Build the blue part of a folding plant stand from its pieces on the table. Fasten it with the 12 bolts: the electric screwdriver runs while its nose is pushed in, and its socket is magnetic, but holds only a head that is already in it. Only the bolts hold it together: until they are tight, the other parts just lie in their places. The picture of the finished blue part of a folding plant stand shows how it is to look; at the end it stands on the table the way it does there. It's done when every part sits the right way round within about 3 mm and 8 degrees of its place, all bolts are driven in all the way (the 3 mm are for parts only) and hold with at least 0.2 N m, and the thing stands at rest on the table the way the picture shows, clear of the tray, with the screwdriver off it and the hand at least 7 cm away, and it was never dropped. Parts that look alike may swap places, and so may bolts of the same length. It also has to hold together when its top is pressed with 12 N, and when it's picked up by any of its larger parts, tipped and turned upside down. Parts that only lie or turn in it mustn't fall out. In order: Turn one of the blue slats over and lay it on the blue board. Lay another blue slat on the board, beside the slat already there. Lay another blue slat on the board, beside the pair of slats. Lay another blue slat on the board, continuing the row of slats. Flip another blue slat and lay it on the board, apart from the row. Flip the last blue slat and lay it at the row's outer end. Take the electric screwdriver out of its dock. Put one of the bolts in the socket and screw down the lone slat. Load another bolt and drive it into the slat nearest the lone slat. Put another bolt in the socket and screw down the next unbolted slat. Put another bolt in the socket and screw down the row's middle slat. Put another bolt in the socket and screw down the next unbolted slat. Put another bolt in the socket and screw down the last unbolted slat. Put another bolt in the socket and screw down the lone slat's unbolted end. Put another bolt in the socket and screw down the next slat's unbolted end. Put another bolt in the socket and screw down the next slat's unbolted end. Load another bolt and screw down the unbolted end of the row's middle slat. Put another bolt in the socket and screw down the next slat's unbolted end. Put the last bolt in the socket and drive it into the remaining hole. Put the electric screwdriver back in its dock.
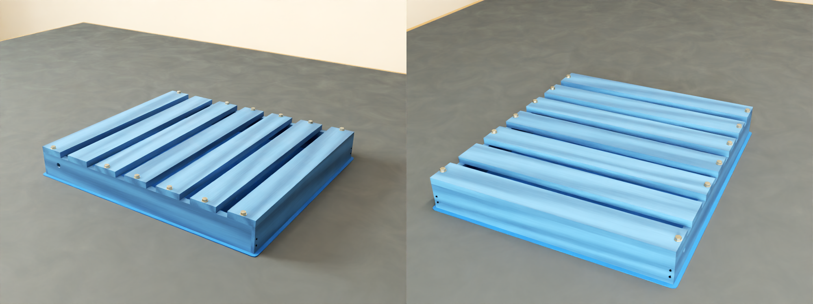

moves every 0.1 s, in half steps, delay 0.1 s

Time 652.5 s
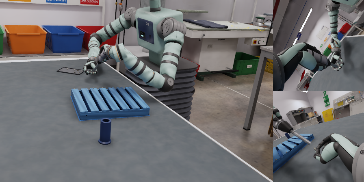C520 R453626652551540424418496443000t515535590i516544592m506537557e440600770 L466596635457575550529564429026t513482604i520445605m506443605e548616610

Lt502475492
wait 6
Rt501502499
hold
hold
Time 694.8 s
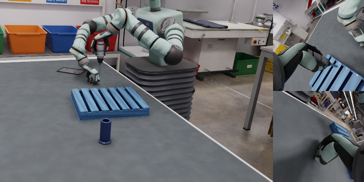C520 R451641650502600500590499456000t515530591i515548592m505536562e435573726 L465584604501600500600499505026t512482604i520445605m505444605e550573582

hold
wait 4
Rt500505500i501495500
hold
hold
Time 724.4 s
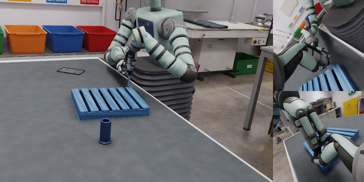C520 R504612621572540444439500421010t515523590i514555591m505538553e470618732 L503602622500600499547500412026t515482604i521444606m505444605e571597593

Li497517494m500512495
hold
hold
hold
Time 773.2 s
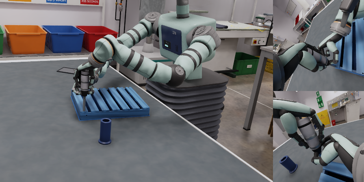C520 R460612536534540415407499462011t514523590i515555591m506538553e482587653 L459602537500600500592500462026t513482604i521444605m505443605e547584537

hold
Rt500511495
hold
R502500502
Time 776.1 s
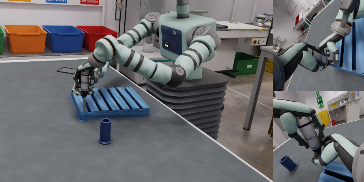C520 R460612535534540415407499462010t514523590i515555591m506538553e482587653 L459602537499600500592500462026t513482604i521444605m505443605e547584537

hold
Li497514496
hold
hold
Lt501476492
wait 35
Li497515495
R502496502 L502504500
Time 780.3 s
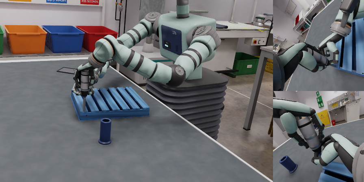C520 R460612535534540415407499462010t514523590i515555591m506538553e482587653 L459602537499600500592500462026t513482604i520444606m505443605e547584537

Rt500507498i502491496 L502502500t501476493
R502494502t500502499i500498499 L500498500
R502492504t500499500i500501500 L502496502
R500492508t500498500i500501500 L502496502498500498500
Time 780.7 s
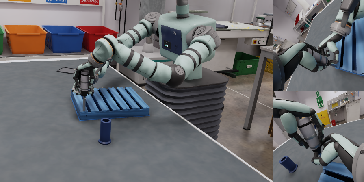C520 R460611536534540415407500462012t514523590i514557591m506538553e481587653 L459602537500600500592500462026t512482604i520444606m505443605e547583537

R498490516t500497500i500501500 L502498500
R492486530t500497500i500501500 L504498498502500500500
R488482546502500500500t499494500i499506500m500499502e466498542 L506500494504500502500
R486484560508502500500t498491501i498510500m500500505 L508502488510500504500
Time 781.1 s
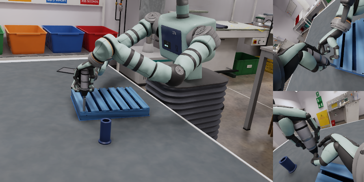C520 R457609543534541415407500463019t513517590i514561592m506537554e477588660 L459601536499600503592503462026t513482604i520444606m505443605e547583537

R487490574512504502500t499493500i499508500m500500506 L510504484516500506500
R489498584518506504500m500500505 L512504478520500508500
R491506590524508504500t500498500m500500505e465492570 L514506472522500508500
R493514592528508502500t500499500i500501500 L514508472524500510500
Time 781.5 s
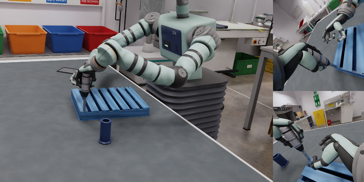C520 R455609559528552419405502468028t513512590i513567591m506537560e469589676 L461602532493598518592513463026t513482604i520443606m505443605e550585536

R493516594530508502500 L514508474524500510500
R493516596530508504500 L512508476522500508500
R491516596530508506500e480480562 L510504482516500506500
R491516596530508504500 L508498490510500504500
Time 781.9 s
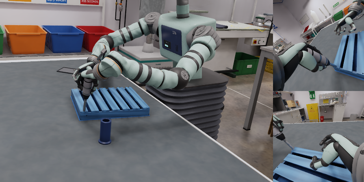C520 R453614581521569431403505476029t513511590i513568591m506537562e464586691 L463603528486593534591526466026t513482604i520443606m505443605e551586536

R491516596530510504500 L506490494
R491514596530510504500 L504476492
R493514596530510504500e490470550 L504466490500500500500i499514495
R493516596530510504500 L506466490
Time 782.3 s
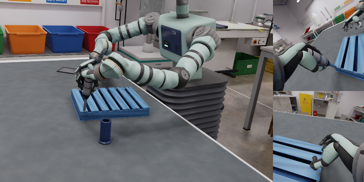C520 R450618602513583446401506484029t513511590i513568591m506537562e462582704 L463599525485592536590527467026t511482604i520444605m505443605e551584535

R491516596532510504500 L504466490
R491516594532510504500 L504474492
R491516594530510504500 L504482496
R493516596530510504500
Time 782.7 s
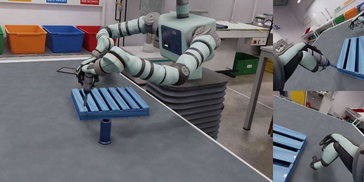C520 R448622623506594465400504493029t513511590i513568591m506537562e462577715 L464594523485592536590527467026t511482604i521445605m505443605e550580534

R493516596530510504500
R491514596530510504500e504472536 Lt503475492
R491514594530510504500 L502494502
R491512584528508504500 Lt504475492
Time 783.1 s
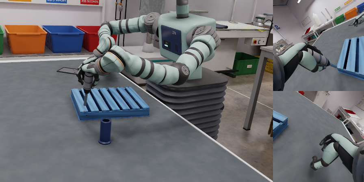C520 R446626645501599486400501501029t513511590i513568591m506537562e463571725 L464594523485592536590527467026t511482604i521445605m505443605e550580534

R493512570524508502500
R496508548516506502500
R498504528510504502500
R500500514
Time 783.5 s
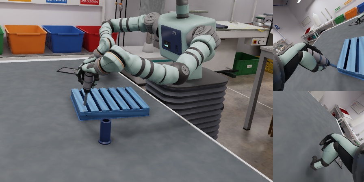C520 R445628656499600498400499506029t513511590i513568591m506537562e465569729 L464594523485592536590527467026t512482604i521445605m505443605e550580534

hold
hold
Lt504475492
hold
hold
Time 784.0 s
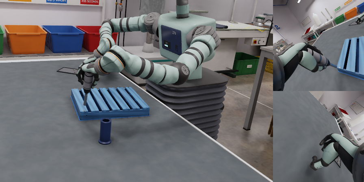C520 R445629657499600499400499506029t513511590i513568591m506537562e465569729 L464594523485592536590527467026t512482604i521444605m505443605e550580534

Li497514495
B500493500
B500481500
B500469500
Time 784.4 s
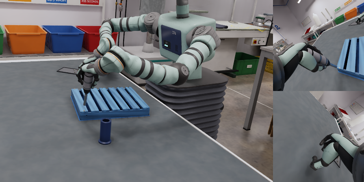C520 R444628659498600500400498506029t513511590i513568591m506537562e463569733 L463595525485592536590528467026t512482604i521444605m505443605e548580537

B500458500
Lt504475492 B500449500
B500443500
B500439500
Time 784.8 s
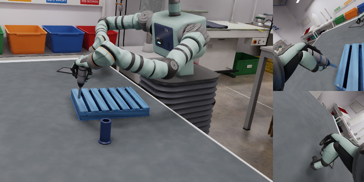C520 R433629679499600499400499506029t513511590i513568591m506537562e453569752 L452594546486592536590527467026t513482604i521444605m505443605e538580556

L504496500 B500439500
B500442500
B500447500
B500456500
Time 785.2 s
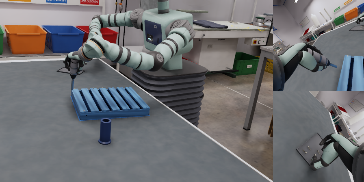C520 R421629702499600499400499506029t513511590i513568591m506537562e441569774 L439594569486592536590527467026t513482604i521444605m505443605e526580579

B500467500
B500479500
B500491500
hold
